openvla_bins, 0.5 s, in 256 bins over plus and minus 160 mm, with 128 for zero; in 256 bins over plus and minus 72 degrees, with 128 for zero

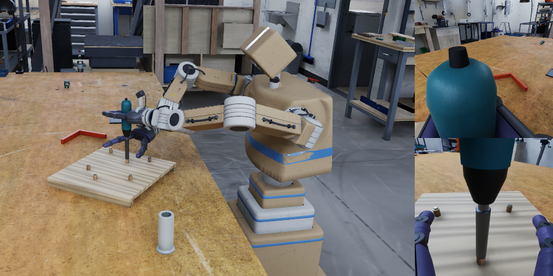R -293 40 1533, -52 46 -71, -85 -23 47, 126, tips 0 -75 146, 0 74 147. L -324 -91 1546, -84 -15 52, 54 -29 79, 0, tips 0 -23 143, 0 -30 157. Base. Camera 1440, 5 -93 -35

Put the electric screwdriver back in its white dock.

128 128 128 128 128 128 255 128 128 128 128 128 128 129 123 126 128 128 128 0 128 128 128 128 128 128 128 128 128
